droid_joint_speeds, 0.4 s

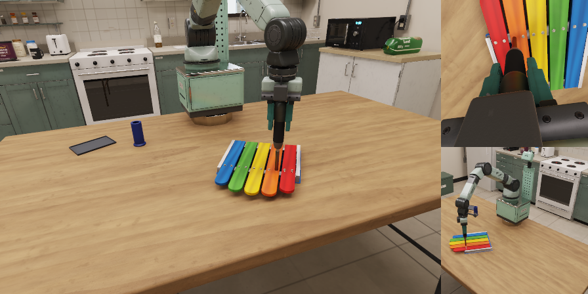R joints 6 54 18 78 -19 52 52, 580 19 169, 0 0 -100, -57 -83 0, 34. Camera 1168 -337 431, -86 28 -43, 32 95 -4

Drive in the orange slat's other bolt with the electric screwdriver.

[0.00, 0.00, 0.00, 0.00, 0.00, 0.00, 0.00, 0.74]
